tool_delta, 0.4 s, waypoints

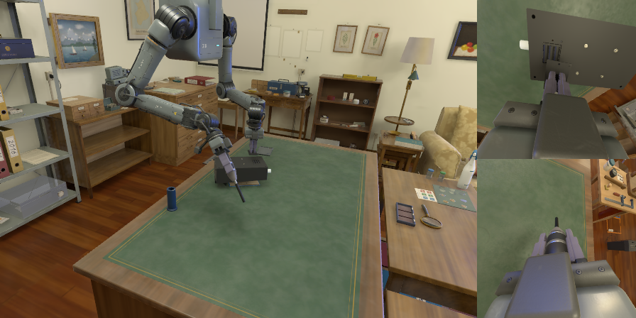R -7 473 993, 47 71 -53, -20 -49 -85, 37. L 105 575 1463, -1 100 0, -99 -1 -11, 7. Base. Camera 750, 2 40 92, 100 -5 0

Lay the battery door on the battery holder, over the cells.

R500501499500500500490 L529482526501500494493 B500500500
